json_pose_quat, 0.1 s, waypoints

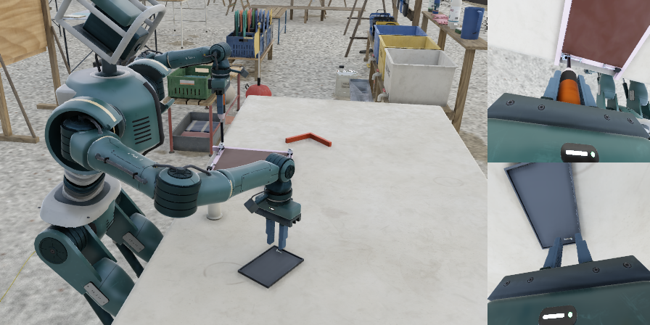R 500 -142 42, 1 0 -100, -86 51 0, 25. L 232 468 187, 1 0 -100, 1 -100 0, 30. Base. Camera 582 -1207 738, -14 90 -41, 99 16 1
{"right": {"position": [0.500, -0.142, 0.042], "rotation": [0.003, -0.495, 0.869, 0.000], "gripper": 0.025}, "left": {"position": [0.232, 0.468, 0.187], "rotation": [0.000, -1.000, -0.004, -0.003], "gripper": 0.030}, "base": [0.000, 0.000, 0.000]}

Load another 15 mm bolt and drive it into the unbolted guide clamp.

{"right": {"position": [0.499, -0.142, 0.043], "rotation": [0.004, -0.495, 0.869, 0.002]}, "left": {"position": [0.233, 0.469, 0.190], "rotation": [0.002, -1.000, -0.007, -0.002], "gripper": 0.000}}
